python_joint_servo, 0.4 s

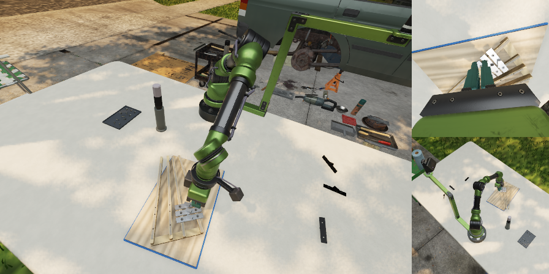R joints -40 49 -31 78 3 69 68, 484 169 49, 2 -8 -100, 98 18 1, 10. Camera 721 275 562, -66 -29 -69, -47 88 8
arm.servo_j([-0.706, 0.861, -0.548, 1.365, 0.051, 1.212, 1.180])
arm.gripper.move(0.010)

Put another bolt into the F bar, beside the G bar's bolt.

arm.servo_j([-0.686, 0.760, -0.560, 1.459, 0.017, 1.218, 1.104])
arm.gripper.move(0.013)
